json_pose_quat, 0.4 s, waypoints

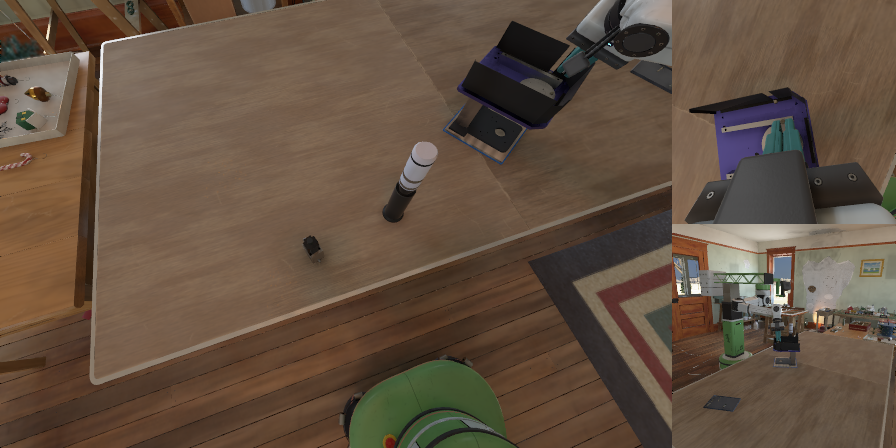R 768 -408 183, 33 -39 -86, -86 -49 -11, 6. Base. Head -20 68. Camera 495 176 505, 34 -13 -93, -34 -94 0
{"arm": {"position": [0.768, -0.408, 0.183], "rotation": [0.083, 0.827, -0.496, 0.250], "gripper": 0.006}, "base": [0.000, 0.000, 0.000], "head": [-0.350, 1.195]}

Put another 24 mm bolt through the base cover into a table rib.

{"arm": {"position": [0.768, -0.409, 0.174], "rotation": [0.082, 0.827, -0.496, 0.250], "gripper": 0.000}, "head": [-0.352, 1.194]}
